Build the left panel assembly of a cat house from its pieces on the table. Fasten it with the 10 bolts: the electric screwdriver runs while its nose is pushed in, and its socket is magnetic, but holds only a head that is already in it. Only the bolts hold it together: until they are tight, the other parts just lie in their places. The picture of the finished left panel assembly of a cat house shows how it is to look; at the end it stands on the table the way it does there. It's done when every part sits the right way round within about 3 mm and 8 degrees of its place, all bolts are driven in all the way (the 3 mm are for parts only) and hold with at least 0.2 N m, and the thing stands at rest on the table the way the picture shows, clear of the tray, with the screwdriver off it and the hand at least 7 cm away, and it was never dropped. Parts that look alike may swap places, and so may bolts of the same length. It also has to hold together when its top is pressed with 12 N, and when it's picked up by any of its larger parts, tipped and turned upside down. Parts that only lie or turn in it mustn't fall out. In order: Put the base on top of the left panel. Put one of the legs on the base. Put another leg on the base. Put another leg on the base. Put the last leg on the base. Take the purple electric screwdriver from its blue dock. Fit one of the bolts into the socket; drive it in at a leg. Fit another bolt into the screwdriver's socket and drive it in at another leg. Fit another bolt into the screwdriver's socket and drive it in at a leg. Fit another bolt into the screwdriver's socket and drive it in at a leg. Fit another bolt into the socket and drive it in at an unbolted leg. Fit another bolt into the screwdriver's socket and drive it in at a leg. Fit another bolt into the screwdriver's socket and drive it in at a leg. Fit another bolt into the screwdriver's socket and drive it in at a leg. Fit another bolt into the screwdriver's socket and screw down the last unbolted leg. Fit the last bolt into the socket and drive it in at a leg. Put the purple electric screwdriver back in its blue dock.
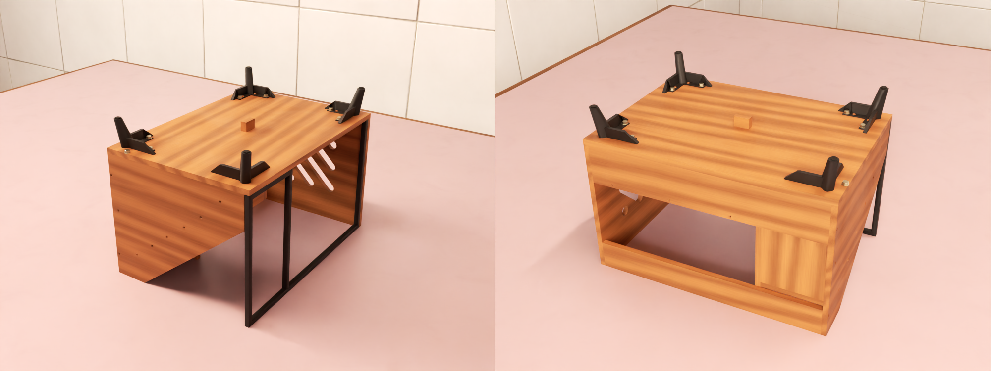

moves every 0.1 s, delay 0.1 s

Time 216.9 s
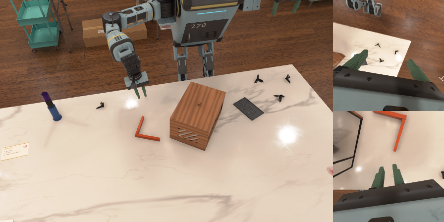C550 R464735475518598494403516480023e426674549 L656674570500600500598500520110e686633640

R467510509505530496500
R467510508506531495500
R466509507506531495500
R466509507506531496500
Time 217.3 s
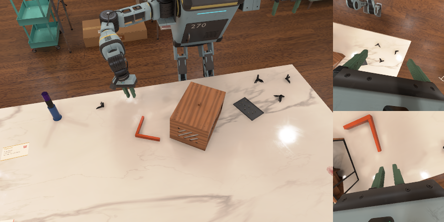C550 R447740479522597493409523533023e420677558 L656674570500600500598500520110e686633640

R467508507506531496500
R467508508507531495500
R467507508507531495500
R467507509507531495500
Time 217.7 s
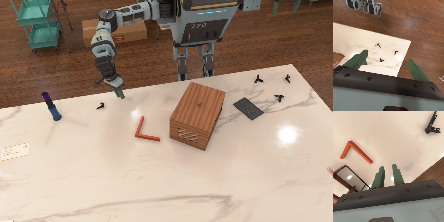C550 R435743482525597492431524569023e419678562 L656674570500600500598500520110e686633640

R468506509507530495500
R469506509508530495500
R470508509508530495500
R469510508508530495500
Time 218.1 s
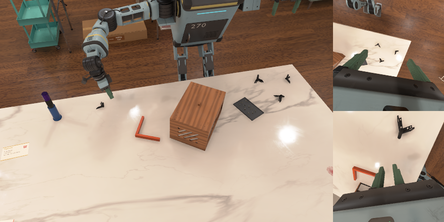C550 R419746486528595490477517596023e417679566 L656674570500600500598500520110e686633640

R468510507508530495500
R471511507508528495500
R475513507508526495500
R482514505506520496500
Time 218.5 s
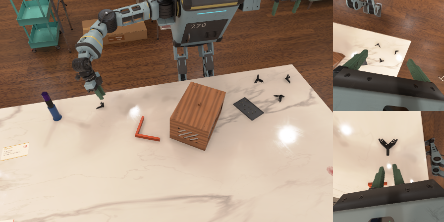C550 R408750489531594489515507599023e417680565 L656674570500600500598500520110e686633640

R488515504504514498500e503501494
R495513502502508499500
R500510500
R502507500501501500500
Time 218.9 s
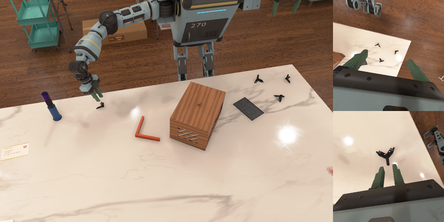C550 R404756490532594488533500594023e419681563 L656674570500600500598500520110e687632640

hold
R500500500500500500500
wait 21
R501502500
R501504500
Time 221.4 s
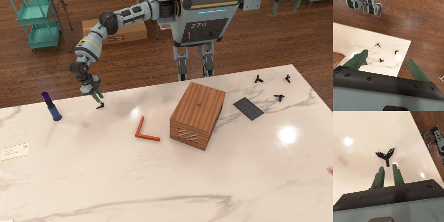C550 R404757490532594488534500594023e419682562 L656674570500600500598500520110e687632640

R502508499
R504511498
R505513497
R505514497
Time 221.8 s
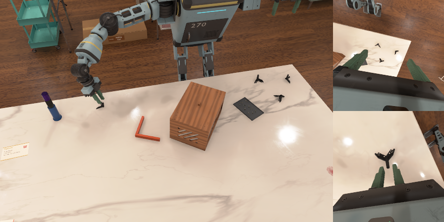C550 R405760490532594488534500594023e419683561 L656674570500600500598500520110e687632640

R504512498
R503510499
R502506499
R501504499
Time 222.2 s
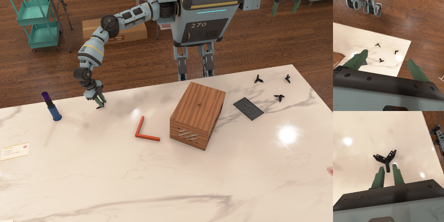C550 R407766489532594489534500594023e421685559 L656674570500600500598500520110e687632640

R500502500
R500501500
hold
R500500500500500500492
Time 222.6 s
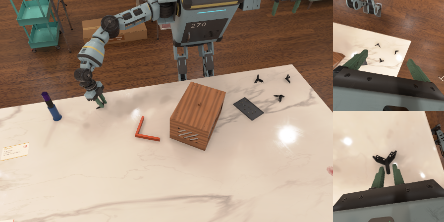C550 R407767489532594488534500594023e421685558 L656674570500600500598500520110e687632640

hold
hold
R500500500500500500494
hold
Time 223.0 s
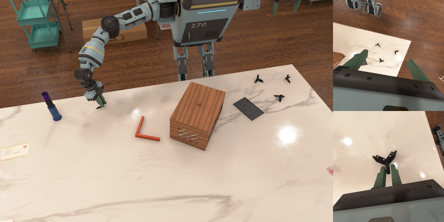C550 R407767489532594489534500594010e421685559 L656674570500600500598500520110e687632640

R500500500500500500496
hold
hold
hold
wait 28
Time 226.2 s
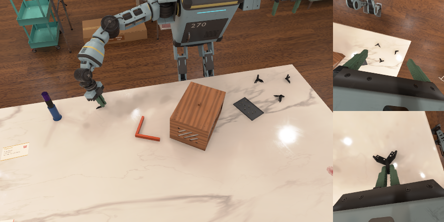C550 R407767489532594489534500594009e421685559 L656674570500600500598500520110e687632640

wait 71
R500499500
R499496500
R499492500
R500489500500499500500
R502487499499497501500
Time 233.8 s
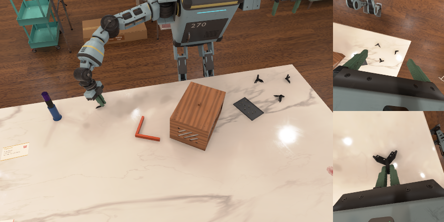C550 R407765489532594488534500594009e420684560 L656674570500600500598500520110e687632640

R507486497498493502500
R512486495496488503500
R517487491494482505500
R521488487493477507500
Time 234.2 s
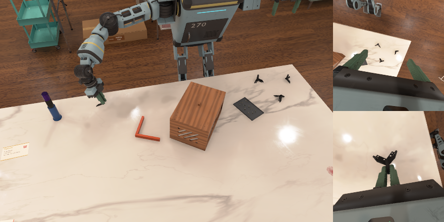C550 R411759487530595489520505598009e419681562 L656674570500600500598500520110e687632640

R525487484493473508500
R527487484493471509500
R528486484492470509500
R528487485493470509500
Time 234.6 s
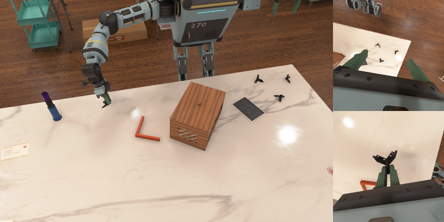C550 R421753481523597489479516596009e420680560 L656674570500600500598500520110e687632640

R528487485494470509500
R528488485495470509500
R527489485495470508500e508494486
R526489485496470508500 Le500500500
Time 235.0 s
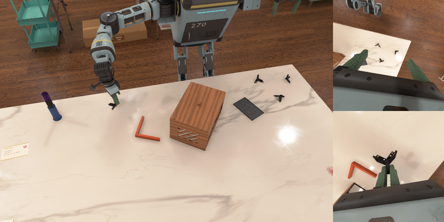C550 R432748475516598489441518579009e421679557 L656674570500600500598500520110e687632640

R526490485496470509500e510495483
R526491485497470509500 Le500503500
R527485482497469509500e513493481
R527489485499469510500
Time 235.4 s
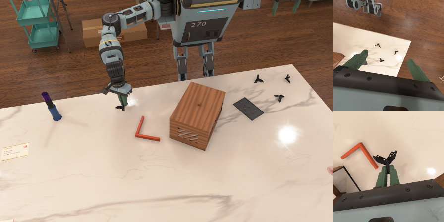C550 R445743468507599489408511538009e427677548 L656674570500600500598500520110e687632640

R527484484499470509500
R526488487500470509500
R527487486500470508500
R527488486501470508500
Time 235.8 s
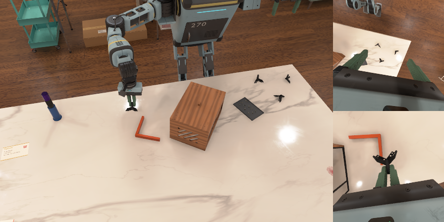C550 R455738462499599489400499498009e432675541 L656674570500600500598500520110e687631640

R527488485502470509500e522491479
R529488485502469509500
R529487485502469509500
R528487486503470509500
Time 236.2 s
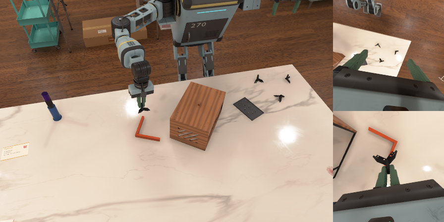C550 R469732455491599489415486449009e444671530 L656674570500600500598500520110e687632640

R526488485504470509500
R526488484505470509500
R526487484505470509500
R527487485505470509500
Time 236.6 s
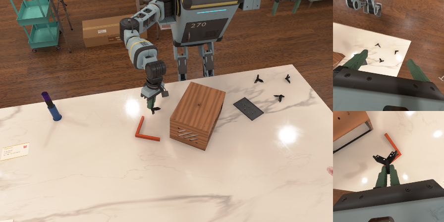C550 R479727449484598489444482420009e454670524 L656674570500600500598500520110e687632640

R528487485506470509500
R528487484507470509500
R528487483508470509500
R527488484508471508500
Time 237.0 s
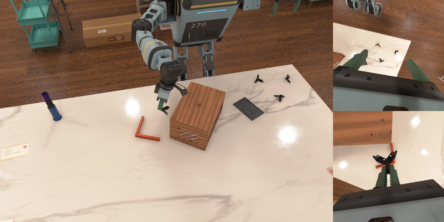C550 R491721443476596489487485402009e470667518 L656674570500600500598500520110e687632640

R524491486507475508500
R519496488506479507500
R514502492505485505500
R508508495503491503500
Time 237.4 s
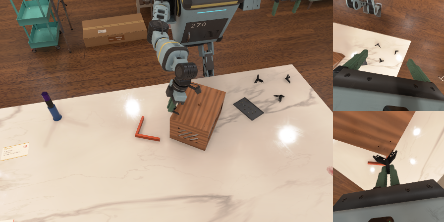C550 R501717436469594489525497403009e489667514 L656674570500600500598500520110e687632640

R503512497501496501500
R500511499
R500508500
R500505500
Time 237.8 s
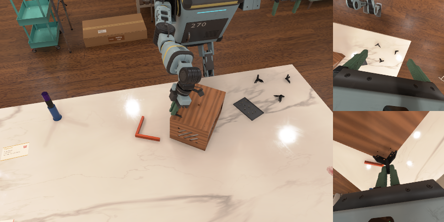C550 R503722435467594489533500406009e494670514 L656674570500600500598500520110e687632640

R500502499
hold
hold
R500500500500499500500
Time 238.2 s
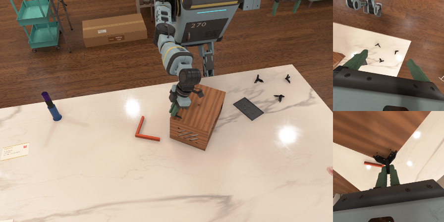C550 R503723435467594489533500406009e495670513 L656674570500600500598500520110e687632640

hold
hold
hold
hold
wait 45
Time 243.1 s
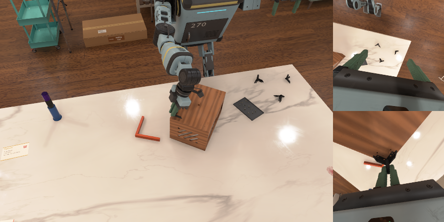C550 R503723435468594488534500406009e494670513 L656674570500600500598500520110e687632640

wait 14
R501501501
R501503501
R501505501
R501507501500499500500
R500506501
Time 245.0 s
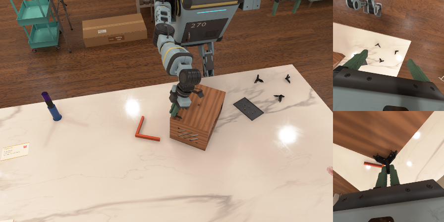C550 R504724435468594488534500406009e494671513 L656674570500600500598500520110e687632640

R499504500
R500503500
hold
R500503500
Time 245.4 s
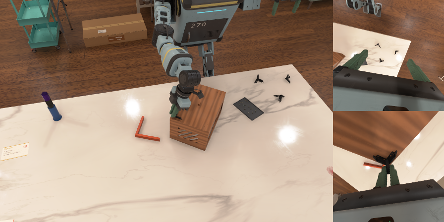C550 R504726435468594488535500406010e493671513 L656674570500600500598500520110e687632640

hold
hold
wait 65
R500502500500500500514
hold
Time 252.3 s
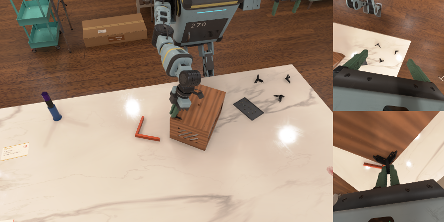C550 R504726435468594488535500406010e493671513 L656674570500600500598500520110e687632640

hold
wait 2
R500498500
R501496500
R503492501
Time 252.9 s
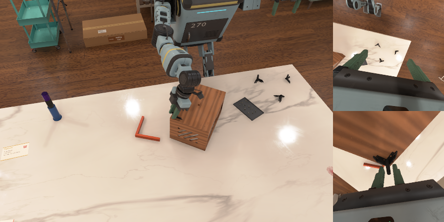C550 R504726435468594488535500406023e492671513 L656674570500600500598500520110e687632640

R505488501
R506485501
R506483502
R505485503
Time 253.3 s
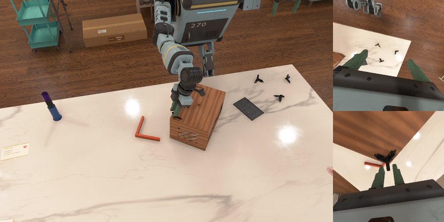C550 R506720436468594488535500406023e494668514 L656674570500600500598500520110e687632640

R503488502
R502493501
R501498500
hold
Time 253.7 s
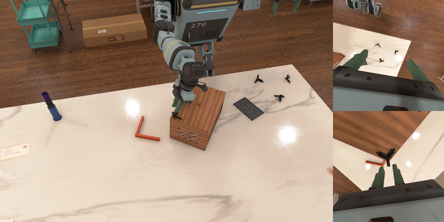C550 R507716437468594488535500406023e494666514 L656674570500600500598500520110e687632640

hold
hold
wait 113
L501500499500499501500
L504500496499497503500
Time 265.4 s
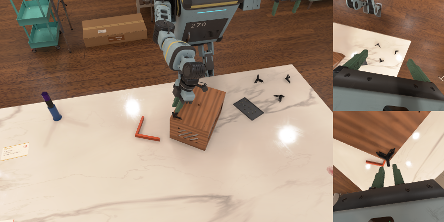C550 R507716437468594488535500406023e494666514 L656674570500600500598500520110e687632640

L507500493497494506500
L512500489496490509500
L516502485496487512500
L520504482496485514500
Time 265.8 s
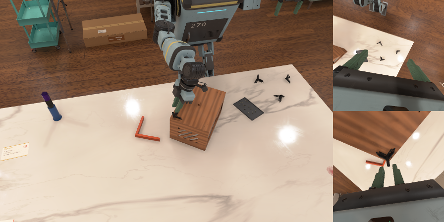C550 R507716437468594488535500406023e494666514 L659674567492600496595509528110e689636640

L525506480496482516500
L529510477496480519500
L531516474497478521500
L533523472499477522500
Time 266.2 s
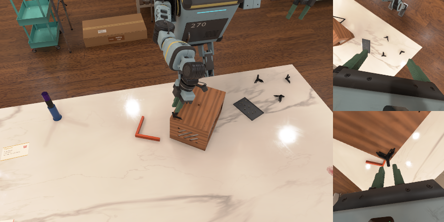C550 R507716437468594488535500406023e494666514 L671677557467593483576537553110e697653639

L533531471502477523500e512545487
L532539469504477523500e510549482
Re501498500 L528546467506478523500e507548479
L523553466509479522500e504547475
